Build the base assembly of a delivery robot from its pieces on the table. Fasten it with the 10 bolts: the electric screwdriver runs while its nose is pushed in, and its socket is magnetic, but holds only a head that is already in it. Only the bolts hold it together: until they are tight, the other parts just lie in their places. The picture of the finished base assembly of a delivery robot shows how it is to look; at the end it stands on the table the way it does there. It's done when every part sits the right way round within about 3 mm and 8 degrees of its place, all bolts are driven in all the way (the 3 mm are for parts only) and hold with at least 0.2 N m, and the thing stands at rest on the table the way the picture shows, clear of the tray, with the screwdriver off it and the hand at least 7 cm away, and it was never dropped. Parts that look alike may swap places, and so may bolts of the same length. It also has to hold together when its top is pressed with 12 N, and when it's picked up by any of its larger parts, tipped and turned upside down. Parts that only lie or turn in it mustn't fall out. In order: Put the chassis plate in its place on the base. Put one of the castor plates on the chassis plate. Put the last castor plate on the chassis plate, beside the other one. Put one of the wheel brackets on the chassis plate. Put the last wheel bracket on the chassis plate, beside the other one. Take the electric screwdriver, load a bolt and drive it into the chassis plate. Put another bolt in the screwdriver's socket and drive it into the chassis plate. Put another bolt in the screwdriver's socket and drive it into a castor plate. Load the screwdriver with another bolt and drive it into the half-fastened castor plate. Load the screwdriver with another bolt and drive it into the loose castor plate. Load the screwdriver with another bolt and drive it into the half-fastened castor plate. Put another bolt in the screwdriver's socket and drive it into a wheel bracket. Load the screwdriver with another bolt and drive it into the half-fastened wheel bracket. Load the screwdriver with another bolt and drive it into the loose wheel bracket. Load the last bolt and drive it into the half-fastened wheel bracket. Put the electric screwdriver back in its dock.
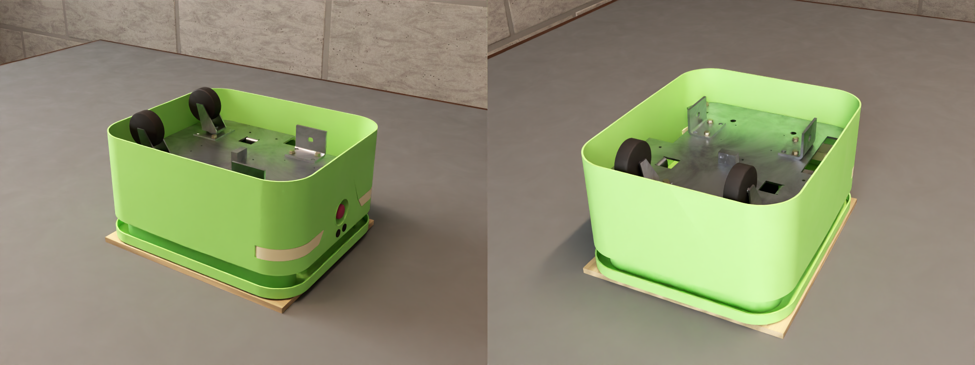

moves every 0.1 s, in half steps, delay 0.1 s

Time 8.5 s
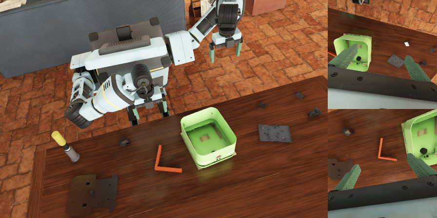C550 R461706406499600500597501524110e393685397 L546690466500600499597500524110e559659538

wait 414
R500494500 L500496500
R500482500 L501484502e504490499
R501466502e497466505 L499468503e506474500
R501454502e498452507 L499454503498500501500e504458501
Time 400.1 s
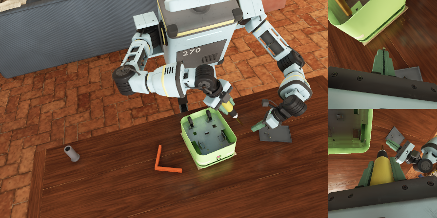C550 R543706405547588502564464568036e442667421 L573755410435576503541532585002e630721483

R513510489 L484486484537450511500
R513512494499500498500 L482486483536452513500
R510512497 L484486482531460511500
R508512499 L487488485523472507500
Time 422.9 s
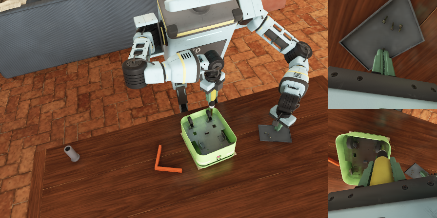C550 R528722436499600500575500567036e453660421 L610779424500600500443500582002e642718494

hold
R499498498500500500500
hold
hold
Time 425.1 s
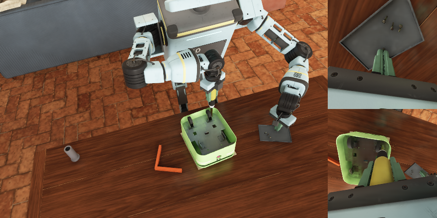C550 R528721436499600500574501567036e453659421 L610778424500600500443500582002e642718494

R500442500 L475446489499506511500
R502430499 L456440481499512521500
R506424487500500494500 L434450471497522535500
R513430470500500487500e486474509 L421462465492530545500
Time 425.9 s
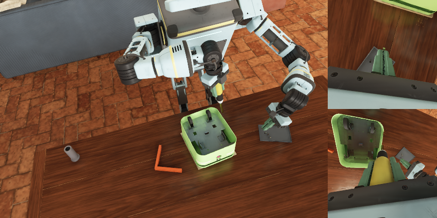C550 R535701423520598502572484568036e448655423 L586759413452588497475489596002e637718488

R536518423500498460500 L429468470482522542500
R531516429498498467500 L439470474483516533500
R528522445499500477500 L454480481488510521500e480506485
R526526462500500487500 L468486485494504513500
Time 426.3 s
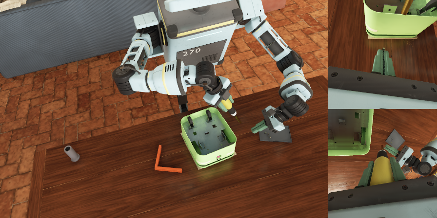C550 R542706406546589502564465568036e442667421 L571752406429570495492498600002e630722483

R523526480 L483492493498502507500
R517522494
R508512499
R503502501
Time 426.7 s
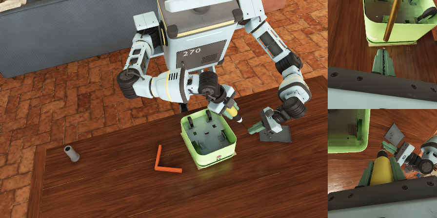C550 R547711403549587502563463569036e445672420 L568751405426567495494500600002e628722481

L500500500
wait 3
R500498500499500498500
hold
hold
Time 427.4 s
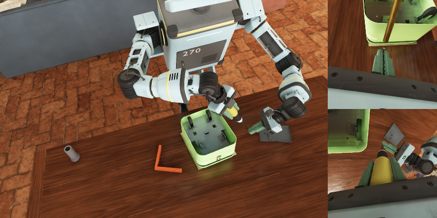C550 R547711403549587502563463569036e446672420 L568751405426567495494500600002e628722481

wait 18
L503498501
L515492501499500498500
L533490504500500494500
L555508514500500481500
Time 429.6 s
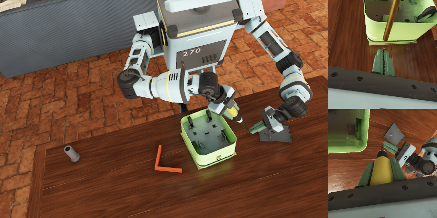C550 R547711403549587502563463569036e445672420 L571750405427568495494500600002e629722482

L569532524501500466500
L576542526503500451500
L576544526502500442500
L576544526502500441500
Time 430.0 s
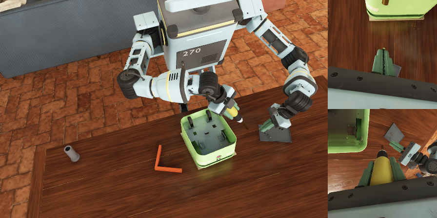C550 R547711403549587502563463569036e445672420 L586756410450586496494500600002e635718485

L574544526504500442500
L576544526503500446500
L573546524502500453500
L555548520502500468500
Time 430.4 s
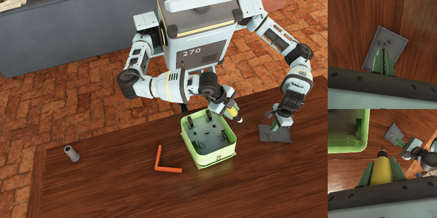C550 R547711403549587502563463569036e445672420 L602766416489599499494501600002e639714487

L534548514501500483500e505504509
L517542507
L505530503
L498516501
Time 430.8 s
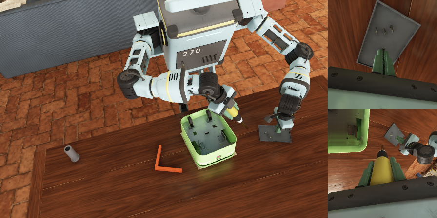C550 R547711403549587502563463569036e445672420 L609776419501600500494501600002e640715489

L498504501500500500500
L500500500
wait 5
L500502500
hold
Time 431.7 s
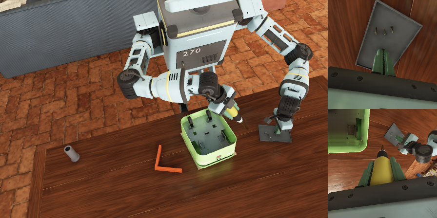C550 R547711403549587502563463569036e445672420 L609777419501600499494501600002e640716489

L500504500
L499504498
L499506498
L501504497
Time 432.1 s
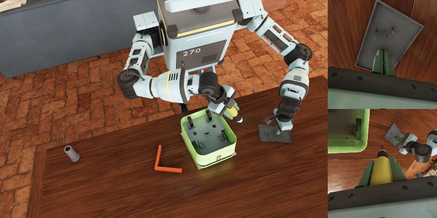C550 R547711403549587502563463569036e445672420 L609778418501600500494501600002e639716489

L502504499
L500504500
L500504500
L500500500
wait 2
